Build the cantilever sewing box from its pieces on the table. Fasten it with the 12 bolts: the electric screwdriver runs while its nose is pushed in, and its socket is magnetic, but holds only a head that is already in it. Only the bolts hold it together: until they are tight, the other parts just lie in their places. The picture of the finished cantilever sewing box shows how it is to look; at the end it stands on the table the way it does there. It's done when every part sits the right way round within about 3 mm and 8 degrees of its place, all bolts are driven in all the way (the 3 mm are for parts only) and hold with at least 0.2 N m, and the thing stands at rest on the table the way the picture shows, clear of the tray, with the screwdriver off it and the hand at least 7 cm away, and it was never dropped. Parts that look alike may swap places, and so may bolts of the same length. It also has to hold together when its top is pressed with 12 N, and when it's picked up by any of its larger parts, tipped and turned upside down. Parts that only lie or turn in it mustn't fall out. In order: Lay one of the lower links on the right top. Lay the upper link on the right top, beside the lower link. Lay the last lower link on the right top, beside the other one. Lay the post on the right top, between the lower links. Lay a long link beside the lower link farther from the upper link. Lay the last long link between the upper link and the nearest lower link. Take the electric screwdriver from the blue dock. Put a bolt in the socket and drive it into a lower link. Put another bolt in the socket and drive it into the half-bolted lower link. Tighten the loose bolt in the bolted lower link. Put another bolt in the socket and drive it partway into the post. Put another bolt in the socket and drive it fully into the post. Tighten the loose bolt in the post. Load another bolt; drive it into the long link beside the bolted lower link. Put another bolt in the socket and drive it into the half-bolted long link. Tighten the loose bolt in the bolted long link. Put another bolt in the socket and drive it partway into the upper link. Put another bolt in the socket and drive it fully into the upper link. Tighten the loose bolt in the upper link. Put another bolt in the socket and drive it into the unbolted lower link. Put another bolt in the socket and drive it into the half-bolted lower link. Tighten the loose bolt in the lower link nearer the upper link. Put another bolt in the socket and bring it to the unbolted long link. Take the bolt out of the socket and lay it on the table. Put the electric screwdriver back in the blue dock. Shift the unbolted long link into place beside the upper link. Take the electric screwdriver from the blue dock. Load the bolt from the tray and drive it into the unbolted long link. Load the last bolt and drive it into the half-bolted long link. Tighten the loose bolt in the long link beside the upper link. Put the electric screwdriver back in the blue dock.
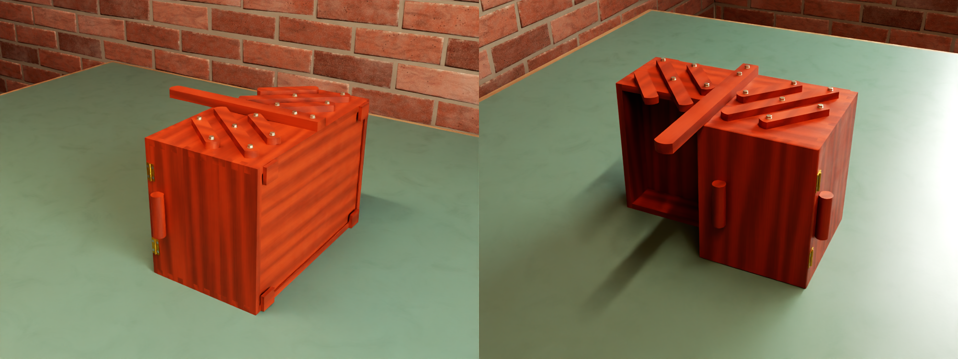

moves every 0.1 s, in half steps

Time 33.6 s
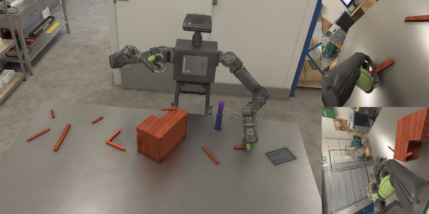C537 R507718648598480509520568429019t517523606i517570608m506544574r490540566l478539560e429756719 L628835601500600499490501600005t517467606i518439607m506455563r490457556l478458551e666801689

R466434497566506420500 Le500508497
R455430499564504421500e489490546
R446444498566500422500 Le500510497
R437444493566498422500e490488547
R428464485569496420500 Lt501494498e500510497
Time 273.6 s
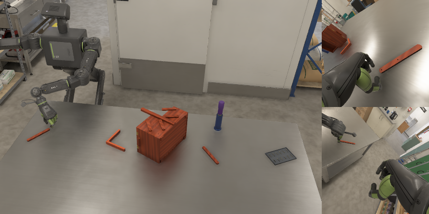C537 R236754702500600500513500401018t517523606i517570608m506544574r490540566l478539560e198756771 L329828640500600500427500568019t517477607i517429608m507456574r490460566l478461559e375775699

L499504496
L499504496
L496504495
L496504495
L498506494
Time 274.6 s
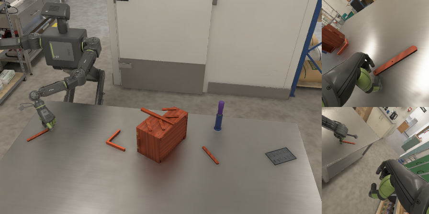C537 R236754702500600500513500401018t517523606i517570608m506544574r490540566l478539560e198756771 L327832636500600500427500568019t517477607i517429608m507456574r490460566l478461559e369776700

L503508500
L503508500
L503506500
L501504502
L503504503
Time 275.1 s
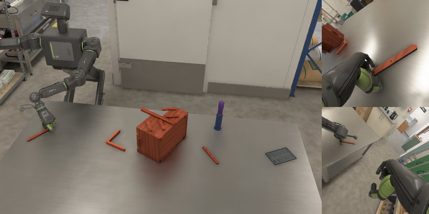C537 R236754702500600500513500401018t517523606i517570608m506544574r490540566l478539560e198756771 L327835636500600500427500568019t517477607i517429608m507456574r490460566l478461559e369777701

L501502502
L501498502
Li500500501
hold
Li500501501
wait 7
L501500504500502500500
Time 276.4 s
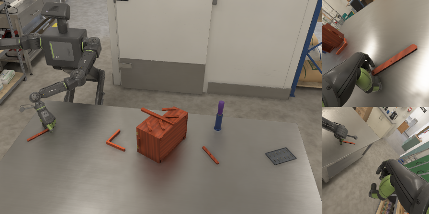C537 R236754702500600500513500401018t517523606i517570608m506544574r490540566l478539560e198756771 L327835636500600500427500568019t517477607i517430608m507456574r490460566l478461559e369777701

L501502504
hold
Lt500498500i500501500
L501502502t500497499i500503499
Lt500495498i501505498m500500497r500500497l501500497
Lt500494498i501506498
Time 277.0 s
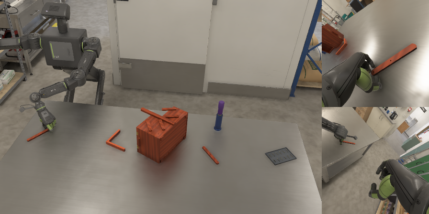C537 R236754702500600500513500401018t517523606i517570608m506544574r490540566l478539560e198756771 L327835636500600500427500569015t517474606i517432607m507456573r490460565l479461559e369777701

Li501505499m500500497r500500497
Lt500496500m500500497r500500497l500500498
L504500502i500503500m500500497l500500498
L504502502t501498500m500500497r500500497l500500498
L503504500m500500497r500500497l500499498
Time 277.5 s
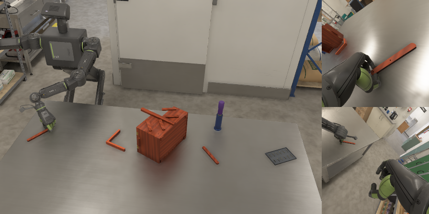C537 R236754702500600500513500401018t517523606i517570608m506544574r490540566l478539560e198756771 L327835636500600500427500569006t517468605i518438606m507456568r490460560l479461555e369778701

Lt500502502i499498502m500500497r500499498l500499498
Lm500500501r500499501l500499501
Lm500500504r500500503l500501503
Lt500501501i500499501m500501505r500500504l500501504
L503504503t501498500i500501500l500501502
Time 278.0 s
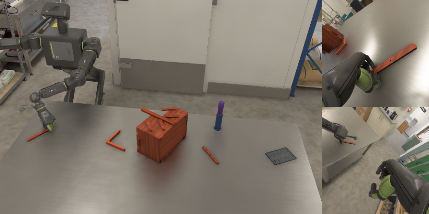C537 R236754702500600500513500401018t517523606i517570608m506544574r490540566l478539560e198756770 L327835636500600500427500569006t517468605i518438606m507456570r490459562l479461556e369777701

Lt501496499i501504499m500500498r500499498l500499498
Lm500500497
L503502503t501496499i501505499m500500497
Lt500496499m500500497r499500497l500499498
Lm500500497l500499498
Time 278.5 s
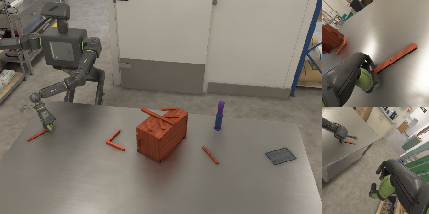C537 R236754702500600500513500401018t517523606i517570608m506544574r490540566l478539560e198756770 L327835636500600500427500569004t518467605i519439606m507457567r490458559l478459554e369777701

Lt500495498i500505499m500500497r500499497l500499498
Lm500499498r500499498l500499498
Lm500499498
Lr500499499
Lm500499499
hold
Le469588538
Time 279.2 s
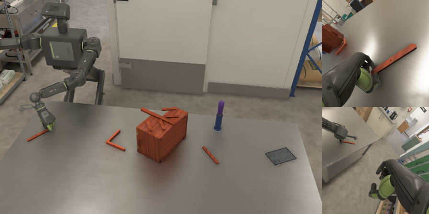C537 R236754702500600500513500401018t517523606i517570608m506544574r490540566l478539560e198756771 L327835636500600499427501569005t518467605i518439606m507455563r490457556l478458551e369777701

hold
Lt500495498i501506498
hold
Lt500494498
hold
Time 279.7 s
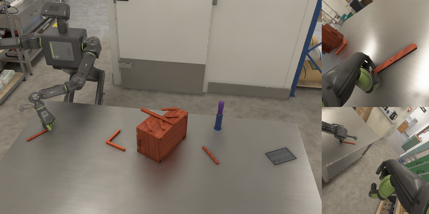C537 R236754702500600500513500401018t517523606i517570608m506544574r490540566l478539560e198756771 L326835636500600500427500569005t518467606i518440607m507455563r490457556l478458551e365788705

hold
hold
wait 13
L507500502
L507496502e503490495
L504490502
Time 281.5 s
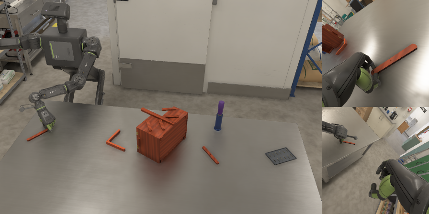C537 R236754701500600500513500401018t517523606i517570608m506544574r490540566l478539560e198756771 L327835636500600500427500569005t517467606i518439607m507455563r490457556l478458551e366788705

L503472500e505476488
L501444502i501506497e510462481
L503422500
L503414500
L504416502
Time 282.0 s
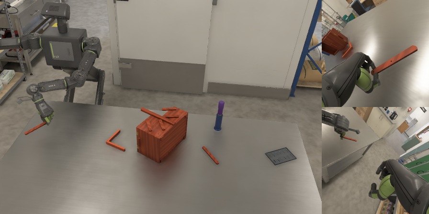C537 R236754702500600500513500401018t517523606i517570608m506544574r490540566l478539560e198756771 L327818636500600500427500569005t517467606i518439607m507455563r490457556l478458551e369779701

L504422502
L501436502
L500454503
L500470503
hold
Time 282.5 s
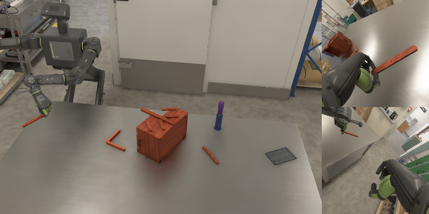C537 R236754702500600500513500401018t517523606i517570608m506544574r490540566l478539560e198756771 L327805636500600500427500569005t517467606i518439607m507455563r490457556l478458551e368772700

hold
L503498500
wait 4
L503498503
B501504500
B502511500
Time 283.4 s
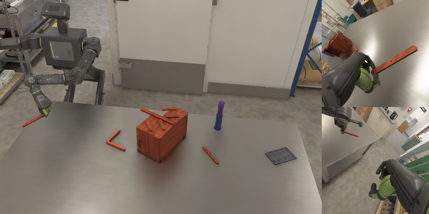C537 R236754702500600500513500401018t517523606i517570608m506544574r490540566l478539560e199756770 L327805636500600500427500569005t517467606i518439607m507455563r490457556l478458551e369772699

B503520500
B503528500
B505536500
B506542500
B507549500
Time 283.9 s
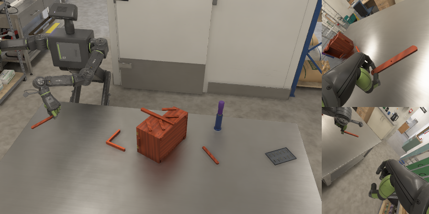C537 R252754697500600500513500401018t517523606i517570608m506544574r490540566l478539560e215756766 L343805631500600500427500569005t517467606i518439607m507455563r490457556l478458551e385772695

B507555500
B508559500
B509564500
B509566500
B509569500
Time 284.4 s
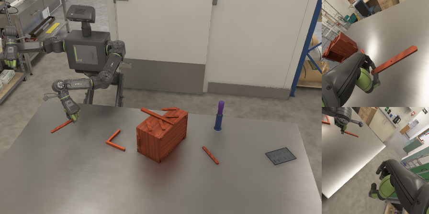C537 R284754688500600500513500401018t517523606i517570608m506544574r490540566l478539560e246756757 L375805622500600500427500569005t517467606i518439607m507455563r490457556l478458551e416772686

B510571501
B510571501
B510570500
B509568500
B509566500
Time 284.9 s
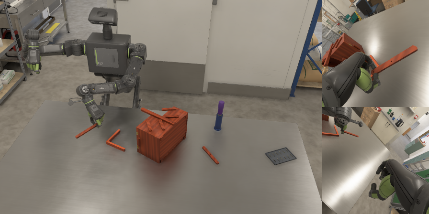C537 R321754678500600500513500401018t517523606i517570608m506544574r490540566l478539560e283756747 L412805612500600500427500569005t517467606i518439607m507455563r490457556l478458551e453772676

B509562500
B508558500
B507551500
B506546500
B505539500
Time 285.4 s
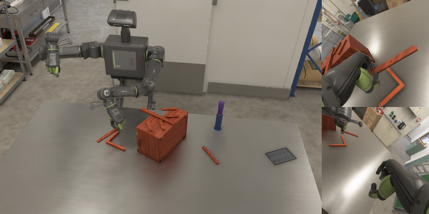C537 R348754670500600500513500401018t517523606i517570608m506544574r490540566l478539560e312756739 L439805605500600500427500568005t517467606i518439607m507455563r490457556l478458551e482772668

B505533500
B504525500
B502516500
Lt500495498 B501508500
hold
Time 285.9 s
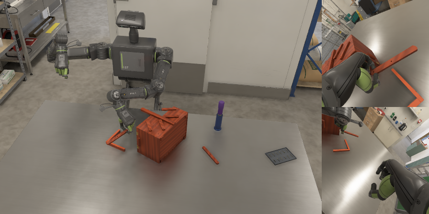C537 R362754667500600500513500401018t517523606i517570608m506544574r490540566l478539560e324756736 L453805601500600500427500568005t517467606i518439607m507455563r490457556l478458551e494772665

hold
Lt501495498
Li501506496
hold
hold
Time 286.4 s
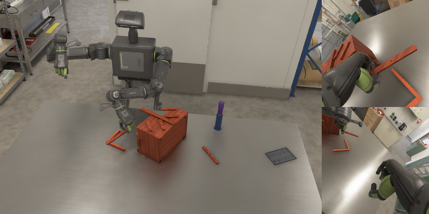C537 R361754667500600500513500401018t517523606i517570608m506544574r490540566l478539560e324756736 L452805601500600500427500568005t517467606i518440607m507455563r490457556l478458551e494772665

Li501506497
hold
hold
hold
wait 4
L501496502
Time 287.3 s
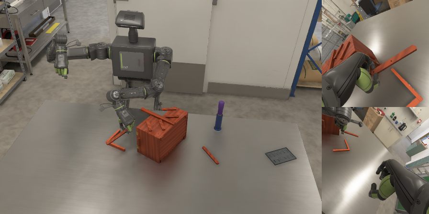C537 R361754667500600500513500401018t517523606i517570608m506544574r490540566l478539560e324756736 L452805601500600500427500568005t517467606i518440607m507455563r490457556l478458551e494772665

L501484502500502500500
L503466503500506500500
L504442502500510500500
L504424502500512500500
L503406503500516500500e511436491
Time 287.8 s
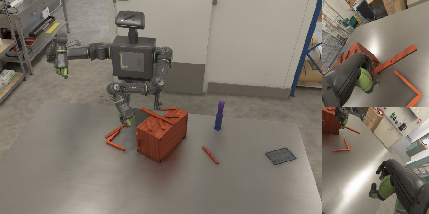C537 R361754667500600500513500401018t517523606i517570608m506544574r490540566l478539560e324756736 L453794601500600500432500573005t517467606i518440607m507455563r490457556l478458551e495767664

Re500500500 L503394503500520500500e519412492
L515390506500520500500e532406494
L532398510500522500500t500495498e550414498
Re500500500 L559426518500524500500e585436502
L588452525500524500500e620450510
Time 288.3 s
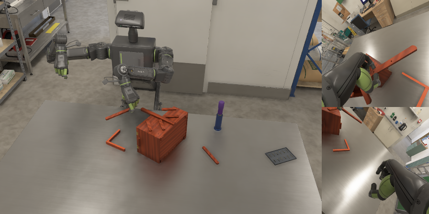C537 R361754667500600500513500401018t517523606i517570608m506544574r490540566l478539560e324757735 L461767604501600499450501586005t517467606i518440607m507455563r490457556l478458551e508745662

L606482531501522502500e633466520
L610502533503520500500
L606510531503520500500e618510532
L604510528502520499500
L605508530500520500500
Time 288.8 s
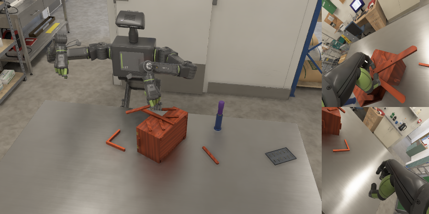C537 R361754667500600500513500401018t517523606i517570608m506544574r490540566l478539560e324756736 L487768611502600500466501594005t517467606i518440607m507455563r490457556l478458551e542743670

L606508531500518500500
L609508532502518499500
L609510532502518499500
L606510531501520502500
L604510531501520502500
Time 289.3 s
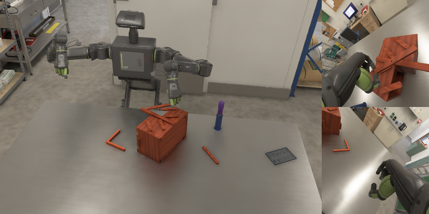C537 R361754667500600500513500401018t517523606i517570608m506544574r490540566l478539560e324757736 L519771620501600500485500599005t517467606i518440607m507455563r490457556l478458551e568750688

L591516529502516499500
L572524524502512499500
L543528514500508500500
L515528506
L501522502
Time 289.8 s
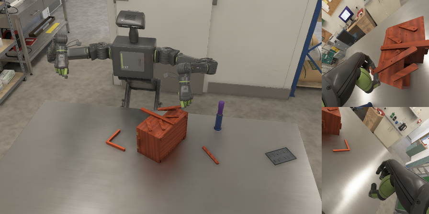C537 R362754667500600500513500401018t517523606i517570608m506544574r490540566l478539560e324757736 L532778623502600500493500600005t517467606i518440607m507455563r490457556l478458551e578754701

L500514500
L500508500
hold
L500498503
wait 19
L501500502
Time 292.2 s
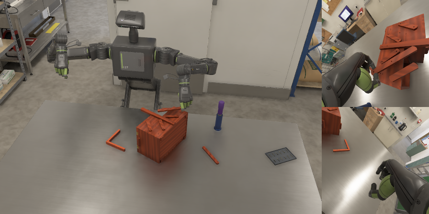C537 R362754667500600500513500401018t517523606i517570608m506544574r490540566l478539560e324757736 L532780623502600500493500600005t517467606i518440607m507455563r490457556l478458551e578755702

L500504503500500503500
L498506501499498506500
L498506501499498506500
L498508501499500506500
L498510501499500506500
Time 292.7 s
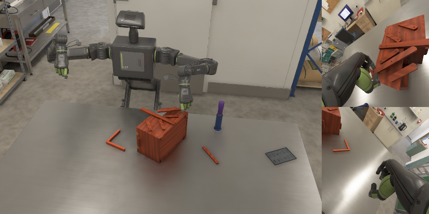C537 R362754667500600500513500401018t517523606i517570608m506544574r490540566l478539560e324757736 L531782623499600500492500600005t517467606i518440607m507455563r490457556l478458551e579756703

L498510501499500506500
L498508501498500504500
L501508502498498504500
L501510502
L501510502500500500500
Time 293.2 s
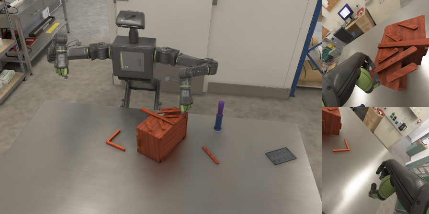C537 R362754667500600500513500401018t517523606i517570608m506544574r490540566l478539560e324757736 L531785623494600499491500600005t517467606i518440607m507455563r490457556l478458551e580757705

L500508503
L500508503
L498506501
L500504500
L501502502
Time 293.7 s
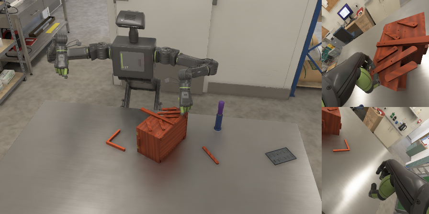C537 R362754667500600500513500401018t517523606i517570608m506544574r490540566l478539560e324757736 L531787623495600499492500600005t517467606i518440607m507455563r490457556l478458551e580757705

L501502502
L500502503
L500502503
L501498502
hold
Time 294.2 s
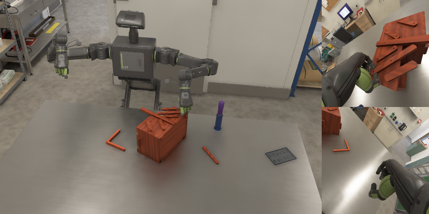C537 R362754667500600500513500401018t517523606i517570608m506544574r490540566l478539560e324757736 L531788623495600499492500600003t517466606i518441606m507455563r490457556l478458551e580757705

Lt500496499i501506497
hold
Lt500495499
hold
hold
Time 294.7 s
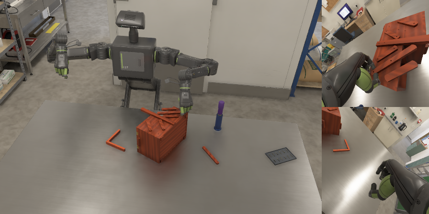C537 R362754667500600500513500401018t517523606i517570608m506544574r490540566l478539560e324757736 L531788623495600499492500600003t517466606i518441607m507455563r490457556l478458551e580757705

hold
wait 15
L498498501500504500500
L498498501500506500500
hold
hold
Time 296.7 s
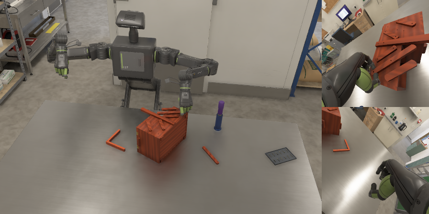C537 R362754667500600500513500401018t517523606i517570608m506544574r490540566l478539560e324757736 L531788623495600499494500600003t517466606i518441607m507455563r490457556l478458551e580757705

L500498500500498500500
L500498500500496500500
L498498501500498500500
L500498503500504500500
L500498503500506500500t501495498
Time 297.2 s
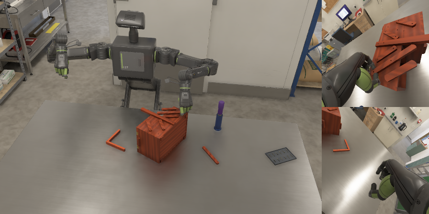C537 R362754667500600500513500401018t517523606i517570608m506544574r490540566l478539560e324757736 L531788623495600500494500600003t517466606i518441607m507455563r490457556l478458551e580757705

L501498502500504500500
hold
L500498503500498500500t500497499i501504498
Lt500499500i500501500
Lt500501500i500499500
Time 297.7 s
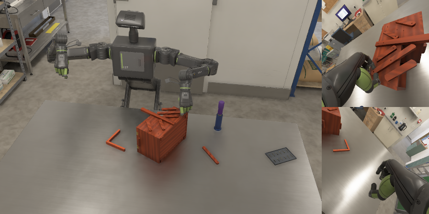C537 R362754667500600500513500401018t517523606i517570608m506544574r490540566l478539560e324757736 L531788623495600500495500600003t517466606i518440607m507455563r490457556l478458551e580757705

Lt500502501i500498500
L500498500t500502500
hold
Lt500504501i500497500
Lt500503500i499497500m500501502r500501502l500501502
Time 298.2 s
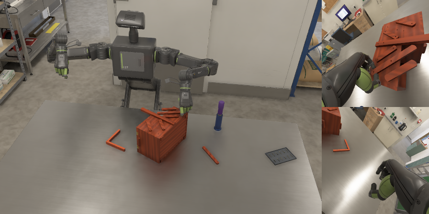C537 R362754667500600500513500401018t517523606i517570608m506544574r490540566l478539560e324757736 L531788623495600500495500600007t517468606i518438607m507455563r490457556l478458551e580757705

Lt500503501m500501505r500502504l500502503
Lt500502500
Lt500503501i500497500m500500504r500501504l501501503
Lt500504500m500500505r500501504l501501504
Lm500501505r500501505l501501504
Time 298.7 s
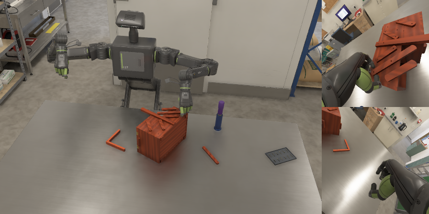C537 R362754667500600500513500401018t517523606i517570608m506544574r490540566l478539560e324757736 L531788623495600500495500600013t517473607i518433607m507456570r490459562l479460556e580757705

Lm500500505l500501503
Lr500500503l500500502
Lt500499500
Ll500500501
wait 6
Lt499500499
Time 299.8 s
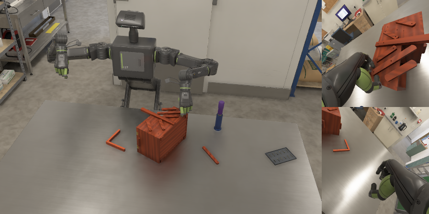C537 R362754667500600500513500401018t517523606i517570608m506544574r490540566l478539560e324757736 L531788623495600500495500600014t517474607i518433607m507456574r490460566l479461559e580757705

hold
hold
Lt500500501
hold
hold
hold
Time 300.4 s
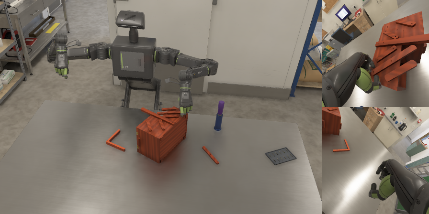C537 R362754667500600500513500401018t517523606i517570608m506544574r490540566l478539560e324757736 L531788623495600500495500600014t517473607i518433607m507456574r490460566l479461559e580757705

Lt501500500
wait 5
Lt500501499
hold
hold
Lt500500501
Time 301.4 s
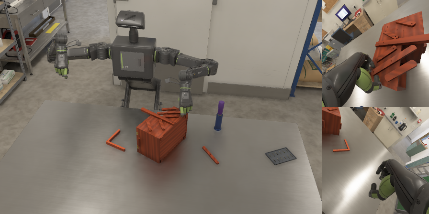C537 R362754667500600500513500401018t517523606i517570608m506544574r490540566l478539560e324757736 L531788623495600500495500600014t518474606i518433607m507456574r490460566l479461559e580757705

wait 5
Lt499500500
hold
hold
Lt500500499
hold
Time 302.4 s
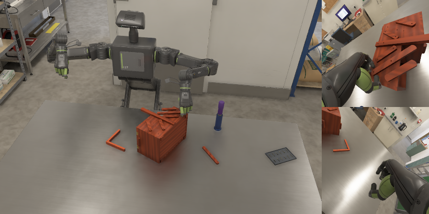C537 R362754667500600500513500401018t517523606i517570608m506544574r490540566l478539560e324757736 L531788623495600500495500600014t517474606i518433607m507456574r490460566l479461559e580757705

hold
hold
Lt500500501
hold
hold
hold
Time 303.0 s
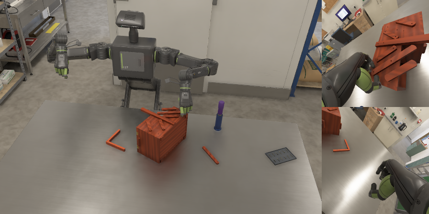C537 R362754667500600500513500401018t517523606i517570608m506544574r490540566l478539560e324757736 L531788623495600500495500600014t518474607i518433607m507456574r490460566l479461559e580757705

hold
hold
hold
hold
hold
hold
hold
hold
hold
hold
hold
hold
hold
Lt501501500
hold
hold
hold
hold
Lt499500500
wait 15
L500494503
L500490503
L500484503
